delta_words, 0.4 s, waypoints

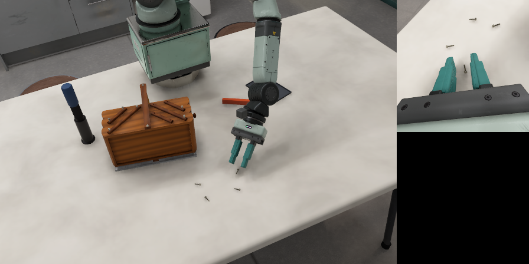R 53 881 748, -40 57 -72, -87 0 49, 28. Camera 920, -5 70 71, 100 8 0

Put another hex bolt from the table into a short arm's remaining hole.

R right 1 down 23 away 2 cw 3 close 14
